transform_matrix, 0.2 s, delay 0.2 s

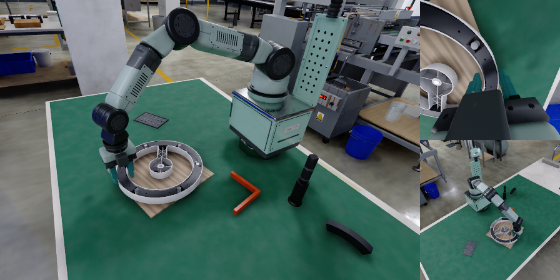R 592 -30 56, 0 0 -100, 100 9 0, 42. Camera 659 572 616, -45 -68 -58, -85 52 6
matrix: -0.093 0.996 0.001 0.592 0.996 0.093 0.003 -0.030 0.003 0.001 -1.000 0.056; gripper: 0.042

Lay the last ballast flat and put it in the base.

matrix: -0.104 0.994 -0.030 0.564 0.995 0.104 -0.007 0.001 -0.004 -0.031 -1.000 0.077; gripper: 0.047
